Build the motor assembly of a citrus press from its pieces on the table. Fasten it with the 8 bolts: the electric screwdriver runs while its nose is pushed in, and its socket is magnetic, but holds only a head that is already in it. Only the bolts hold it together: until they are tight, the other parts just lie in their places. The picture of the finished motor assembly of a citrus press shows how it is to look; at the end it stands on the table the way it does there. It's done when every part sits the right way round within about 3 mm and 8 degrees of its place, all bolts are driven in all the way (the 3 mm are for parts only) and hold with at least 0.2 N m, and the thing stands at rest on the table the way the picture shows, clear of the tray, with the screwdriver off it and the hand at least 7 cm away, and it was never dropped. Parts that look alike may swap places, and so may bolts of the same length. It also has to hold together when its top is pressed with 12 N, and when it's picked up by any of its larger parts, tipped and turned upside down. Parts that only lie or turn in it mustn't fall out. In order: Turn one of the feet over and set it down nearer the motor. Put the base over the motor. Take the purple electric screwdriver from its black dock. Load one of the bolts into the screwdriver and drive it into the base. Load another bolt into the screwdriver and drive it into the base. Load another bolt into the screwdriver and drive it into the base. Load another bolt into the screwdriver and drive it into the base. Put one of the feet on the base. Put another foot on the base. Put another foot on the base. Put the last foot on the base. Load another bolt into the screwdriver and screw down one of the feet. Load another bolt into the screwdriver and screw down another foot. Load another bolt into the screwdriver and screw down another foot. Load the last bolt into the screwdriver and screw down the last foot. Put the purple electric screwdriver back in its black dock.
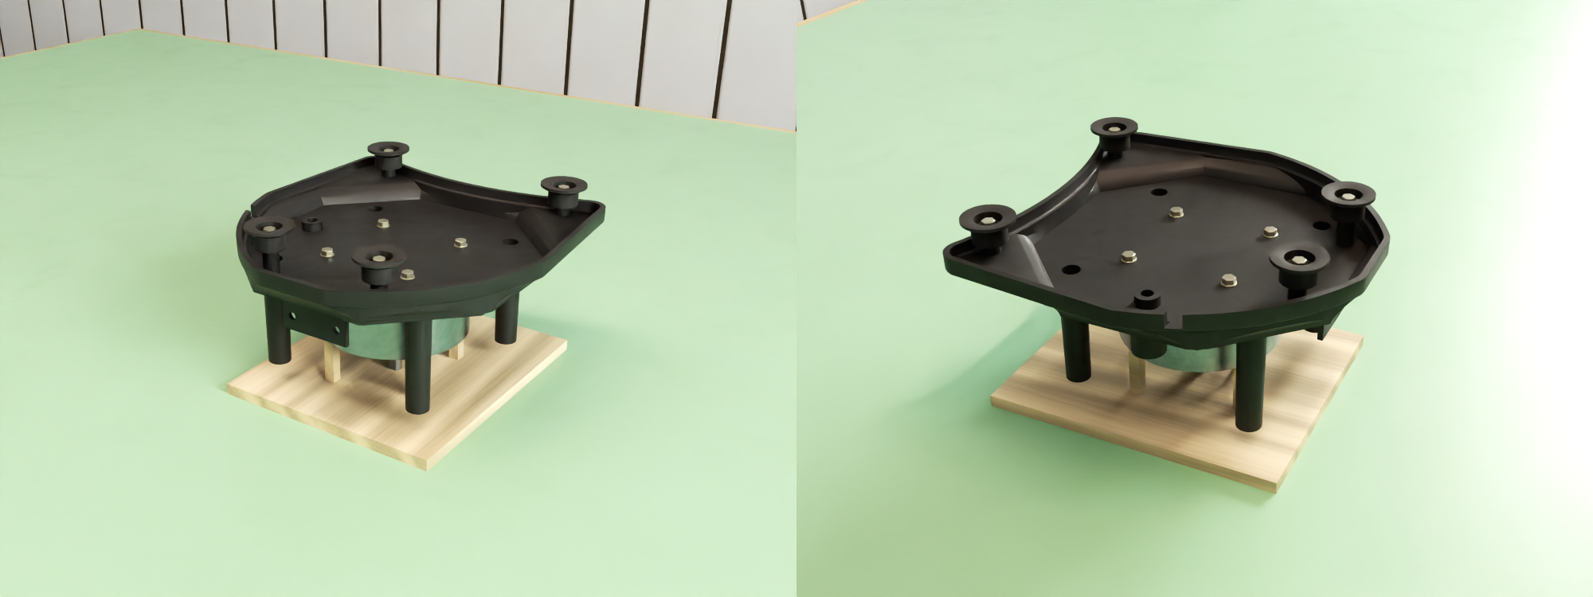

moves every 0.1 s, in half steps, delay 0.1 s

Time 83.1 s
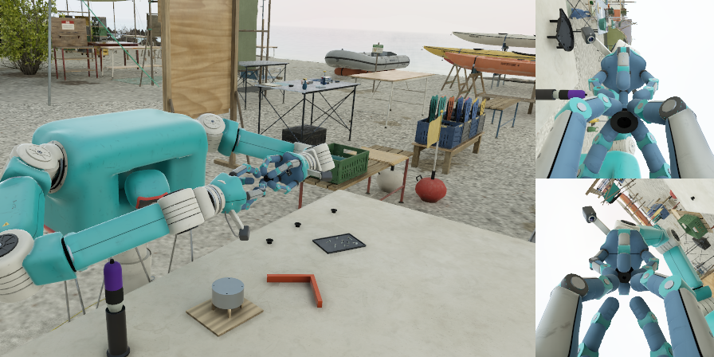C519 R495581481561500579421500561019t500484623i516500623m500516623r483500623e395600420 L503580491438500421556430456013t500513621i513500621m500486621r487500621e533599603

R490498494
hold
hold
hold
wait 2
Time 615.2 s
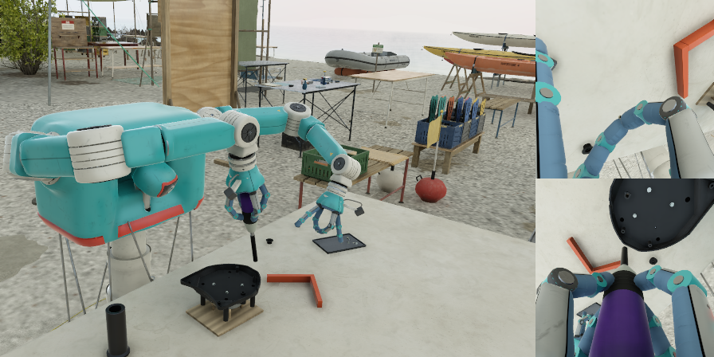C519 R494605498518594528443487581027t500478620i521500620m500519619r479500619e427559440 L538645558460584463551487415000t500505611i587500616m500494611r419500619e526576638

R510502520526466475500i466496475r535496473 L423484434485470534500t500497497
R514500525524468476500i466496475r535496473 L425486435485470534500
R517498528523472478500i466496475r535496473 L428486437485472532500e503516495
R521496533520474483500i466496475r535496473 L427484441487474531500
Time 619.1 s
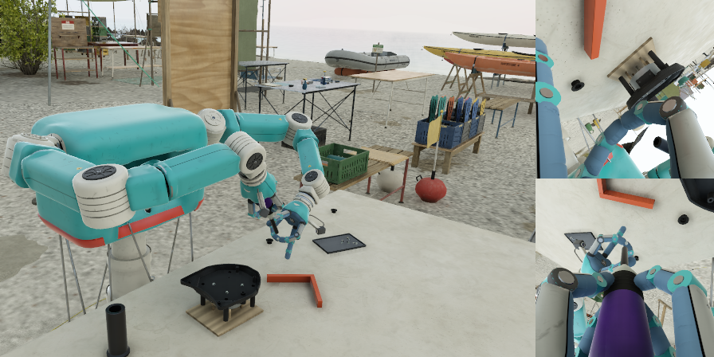C519 R503604511524578558416486553027t500478620i521500619m500519619r479500619e430574441 L513640536449557435579501439000t500505611i587500616m500495611r419500619e527583637

Ri466496474r535496473 Lt500496497
Ri466496474r535496473
Ri466496474r535496473
Ri466496474r535496473
Ri466496474r535496473 Lm500503498
Ri466496474r535496473
Ri466496474r535496474
Ri466496474r535496474
Ri466496474r535496474
Ri466496474r535496474
Ri466496474r535496474
Ri466496474r535496474
Ri465496474r535496474
Ri465496474r535496474
Ri465496474r535496474
Ri465496474r535496474
Ri465496474r535496474
Ri465496474r535496474
Ri465496474r535496474
Ri465496474r535496474
Ri465496474r535496474
Ri465496474r535496474
Ri465496474r535496474
Ri465496474r535496474
Ri465496474r535496474
Ri465496474r535496474
Ri465496474r535496474
Ri465496474r535496474
Ri465496474r535496474
Ri465496474r535496474
Ri465496474r535496474
Ri465496474r535496474
Ri465496474r535496474
Ri465496473r535496474
Ri465496473r535496474
Rt500525485i465496473r535496474 Lm500503499
Ri465496474r535496474
Ri465496473r535496474
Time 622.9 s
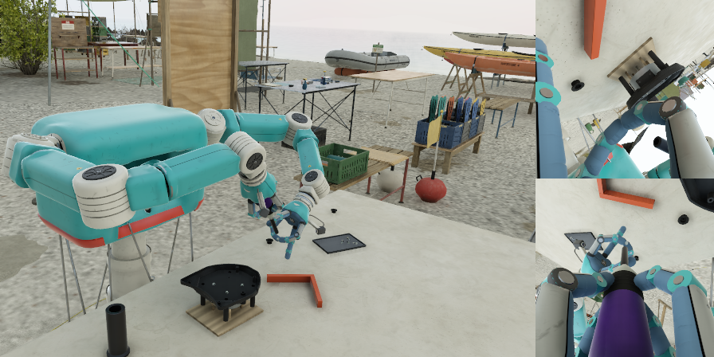C519 R503604511524578558416486553027t500478620i521500619m500519619r479500620e430574441 L513640536449557435579501439000t500505611i587500616m500495611r419500619e527583637

Ri465496473r535496473
Ri465496473r535496473
Ri465496473r535496473
Ri465496473r535496474
Ri465496473r535496474
Ri465496473r535496474 Lt500496496
Ri465496473r535496474
Ri465496473r535496474
Ri465496473r535496474
Ri465496473r535496474
Ri465496473r535496474
Ri465496473r535496474
R498496501501504504500i465496473r535496474
R499498503502508508500i465496473r535496474
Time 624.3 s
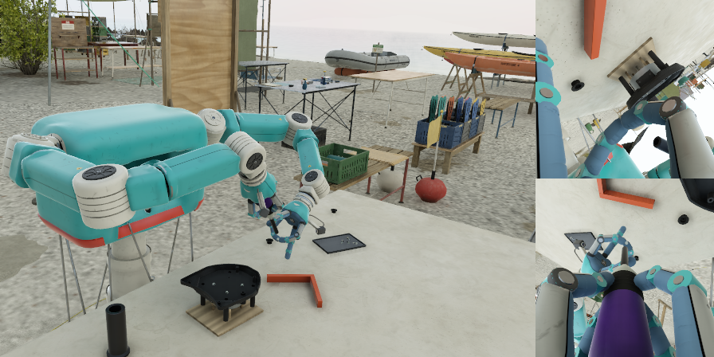C519 R503605511524578558418484555028t500478620i521500619m500519619r479500620e430574441 L513640536449557435579501439000t500505611i587500616m500495611r419500619e527583637

R499502504504518513500i465496473r535496474
R500508508508528520500i465496473r535496474
R500510508510534524500i465496473r535496474
R501512510510536526500i465496473r535496474
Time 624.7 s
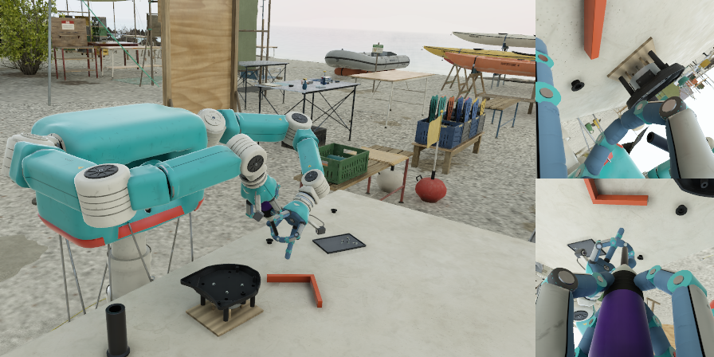C519 R503607512524578558431471567028t500478620i521500619m500519619r479500620e430574442 L513640536449557435579501439000t500505611i587500616m500495611r419500619e527583637

R501510510506526519500i465496473r535496474
R500508508503512510500i465496473r535496474
R500504506501504504500i465496473r535496474
R500502506i465496473r535496474
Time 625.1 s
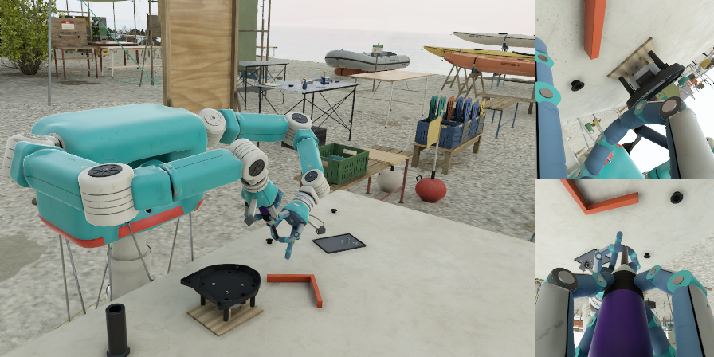C519 R504610514524579557444463574028t500478620i521500619m500519619r479500620e431574443 L513640536449557435579501439000t500505611i587500616m500495611r419500619e527583637

Ri465496473r535496474
Ri465496473r535496474
Ri465496473r535496474
Ri465496473r535496474
Ri465496473r535496474
Ri465496473r535496474
Ri465496473r535496474
Ri465496473r535496474
Ri465496473r535496474
Ri465496473r535496474
Ri465496473r535496474
R498494501499500498500i465496473r535496474
R499494503i465496473r535496474
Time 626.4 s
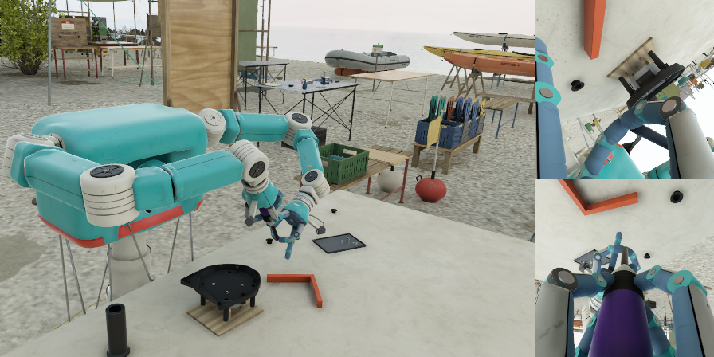C519 R504610514524579557443463574028t500478620i521500619m500519619r479500620e432574443 L513640536449557435579501439000t500505611i587500616m500495611r419500619e527583637

R499496503i465496473r535496474
R499498503i465496473r535496474
R499498503i465496473r535496474
R499498504i465496473r535496474
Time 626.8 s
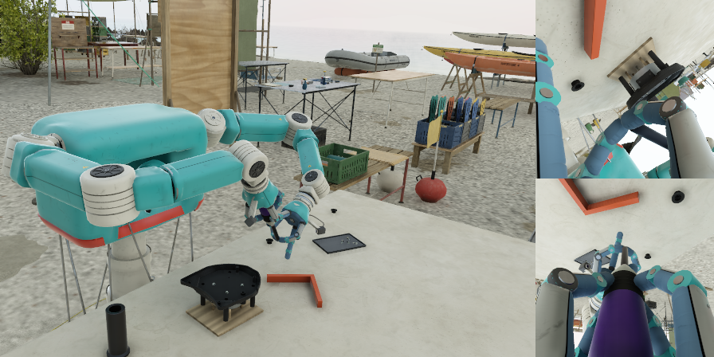C519 R504611515524578557443464574028t500478620i521500619m500519619r479500619e432575443 L513640536449557435579501439000t500505611i587500616m500495611r419500619e527583637

R499498504t500525484i465496473r535496474
R497498505499502498500i465496473r535496474
R493496504499502496500i465496473r535496474
R491496505496502495500i465496473r535496474
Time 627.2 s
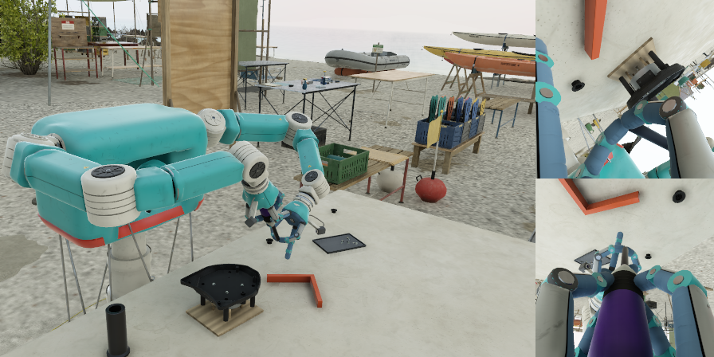C519 R504611515525578557444464574028t500478620i521500619m500519619r479500620e432575443 L513640536449557435579501439000t500505610i587500616m500494612r419500619e527583637

R492494507496502495500i465496473r535496474 Lt500498500i501500499m500505496
R494494506i465496473r535496474
R495494504499500498500i465496473r535496474 Lt500498499m500505496
R497492499i465496473r535496474
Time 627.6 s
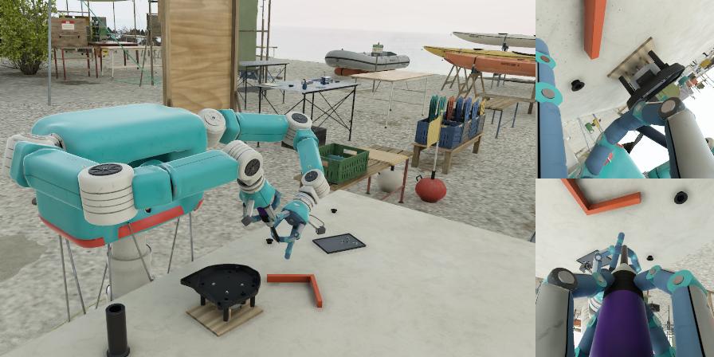C519 R503611516528579555443467576028t500478620i521500619m500519619r479500620e431574442 L513640536449557435579501438000t500504610i585500618m500495611r419500619e527583637

R498486492503498501500i465496473r535496474 Lm500505497
R500478485501488497500i465496473r535496474
R500472481497476490500i465496473r535496474
R499470484494466481500i465496473r535496474
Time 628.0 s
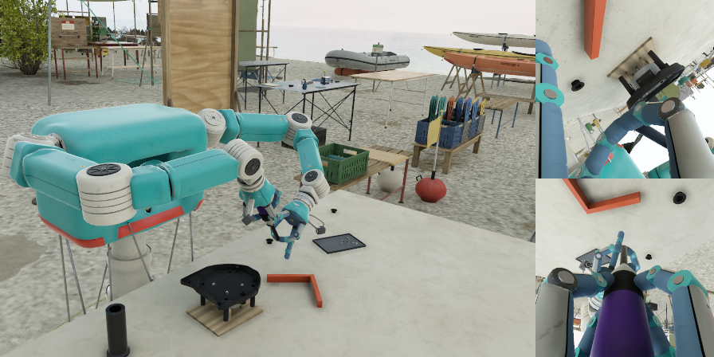C519 R503609514526578557438468572028t500478620i521500619m500519619r479500620e430574442 L513640536449557435579501439000t500504610i584500618m500496611r419500619e527583637

R498472486490462474500i465496473r535496474
R497478490490468476500i465496473r535496474
R496482495493478483500i465496473r535496474
R497488497495488491500i465496473r535496474
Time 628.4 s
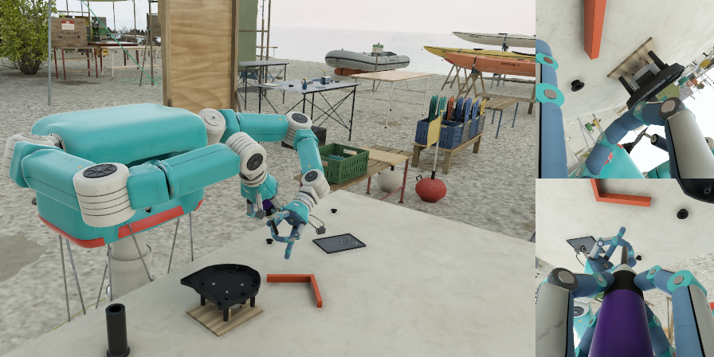C519 R503604511524578558419484556028t500478620i521500619m500519619r479500620e430574441 L513640536449557435579501439000t500504610i584500618m500496611r419500619e527583637

Ri465496473r535496474
Ri465496473r535496474
Ri465496473r535496474
Ri465496473r535496474
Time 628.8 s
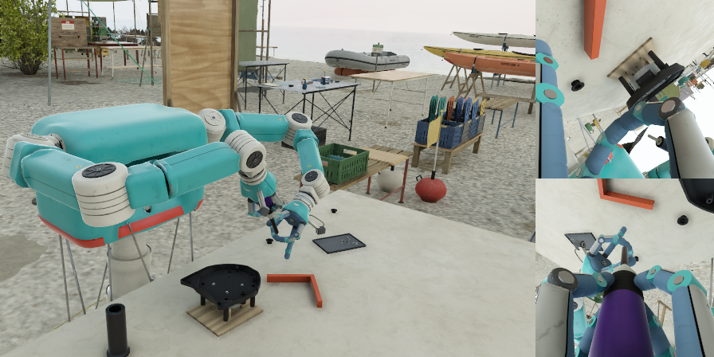C519 R503604511524578557416487553028t500478620i521500619m500519619r479500620e430573441 L513640536449557435579501439000t500504610i584500618m500496611r419500619e527583637

Ri465496473r535496474
Ri465496473r535496474
Ri465496473r535496474
Ri465496473r535496474
Ri465496473r535496474
Ri465496473r535496474
Ri465496473r535496474
Ri465496473r535496474
Ri465496473r535496474
Ri465496473r535496474
Ri465496473r535496474
Ri465496473r535496474
Ri465496473r535496474
Ri465496472r535496474
Ri465496472r535496474
Ri465496473r535496474
Ri465496473r535496474
Ri465496473r535496474
Ri465496473r535496474
Ri465496473r535496474
Ri465496473r535496474
Ri465496473r535496474
Ri465496473r535496474
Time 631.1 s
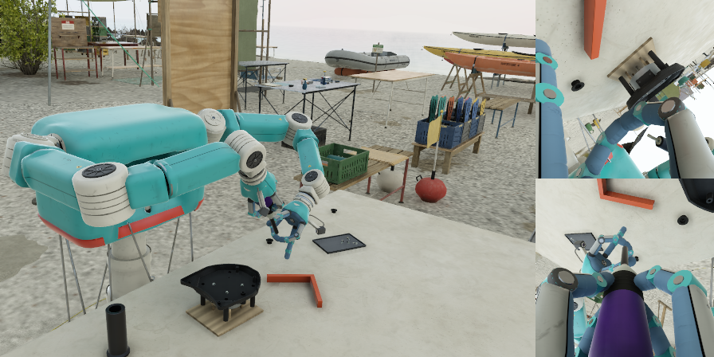C519 R503604511524578557417487553028t500478620i521500619m500519619r479500620e430573441 L513640536449557435579501439000t500504610i585500618m500496611r419500619e527583637

Ri465496473r535496474
Rt500525485i465496473r535496474
Ri465496473r535496474
Ri465496473r535496474
Ri465496473r535496474
Ri465496473r535496474
Ri465496473r535496474
Ri465496473r535496474
Ri465496473r535496474
Ri465496473r535496474
Ri465496473r535496474
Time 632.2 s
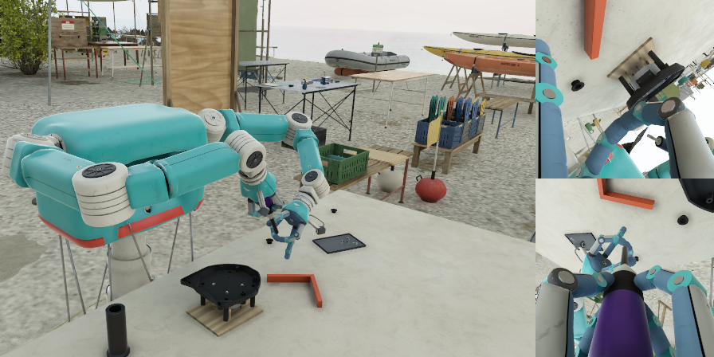C519 R503604511524578557417487553028t500478620i520500619m500519619r479500620e430573441 L513640536449557435579501439000t500504610i585500617m500496611r419500619e527583637

Ri465496473r535496474
Ri465496473r535496474
Ri465496473r535496474
Ri465496472r535496474
Ri465496472r535496474
Ri465496473r535496474
Ri465496473r535496474
Ri465496473r535496474
Ri465496472r535496474
Ri465496472r535496474
Ri465496473r535496474
Ri465496473r535496474
Ri465496473r535496474
Ri465496472r535496474
Ri465496472r535496474
Ri465496473r535496474
